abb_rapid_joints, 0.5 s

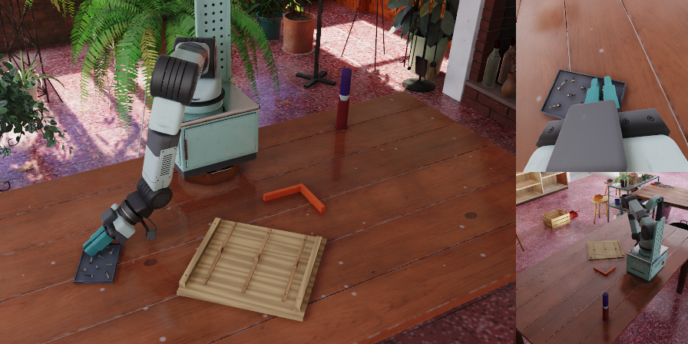R joints 30 70 -14 119 48 -49 19, 240 -448 21, -6 -81 -59, -100 8 0, 10. Camera 1553 -698 1068, -73 42 -54, 48 88 2
MoveAbsJ [29.8,70.0,-13.7,119.1,47.5,-48.6,18.5], vmax, fine, tool0;
g_MoveTo 10.5;

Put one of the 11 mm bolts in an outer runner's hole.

MoveAbsJ [28.6,70.6,-14.8,118.9,47.5,-47.8,19.7], vmax, fine, tool0;
